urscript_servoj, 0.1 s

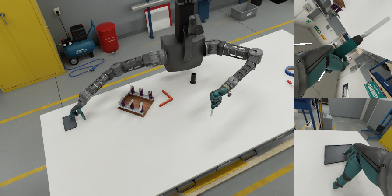R joints -45 69 56 63 48 -61 80, 271 -942 18, 37 -6 -93, -33 -94 -7, 71, tips 15 -12 123, 16 106 123, 6 43 75, -10 41 66. L joints 95 48 -95 107 25 -1 -23, 629 13 255, 93 -36 -4, 37 93 3, 0, tips 36 -63 103, 20 -36 69, 5 -35 69, -9 -33 62. Torso joints 165. Base. Camera 1487 -533 1340, -69 9 -71, 21 97 -8
servoj([-0.7931, 1.2074, 0.9841, 1.1048, 0.8294, -1.0679, 1.3966]) # right
rq_move(65) # right
set_thumb([0.015, -0.012, 0.123]) # right
set_index([0.016, 0.106, 0.123]) # right
set_middle([0.006, 0.043, 0.075]) # right
set_ring([-0.010, 0.041, 0.066]) # right
servoj([1.6585, 0.8301, -1.6636, 1.8702, 0.4445, -0.0195, -0.3979]) # left
rq_move(255) # left
set_thumb([0.036, -0.063, 0.103]) # left
set_index([0.020, -0.036, 0.069]) # left
set_middle([0.005, -0.035, 0.069]) # left
set_ring([-0.009, -0.033, 0.062]) # left
set_torso([0.165])
set_base([0.000, 0.000, 0.0000])

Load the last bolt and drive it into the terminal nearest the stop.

servoj([-0.7873, 1.2180, 0.9718, 1.0925, 0.8353, -1.0629, 1.3981]) # right
rq_move(66) # right
set_thumb([0.015, -0.012, 0.124]) # right
set_middle([0.006, 0.043, 0.074]) # right
set_ring([-0.010, 0.041, 0.065]) # right
servoj([1.6700, 0.8291, -1.6740, 1.8690, 0.4506, -0.0174, -0.3926]) # left
set_thumb([0.035, -0.065, 0.102]) # left
set_index([0.022, -0.044, 0.057]) # left
set_middle([0.005, -0.046, 0.060]) # left
set_ring([-0.009, -0.041, 0.054]) # left
set_base([0.000, 0.000, 0.0001])
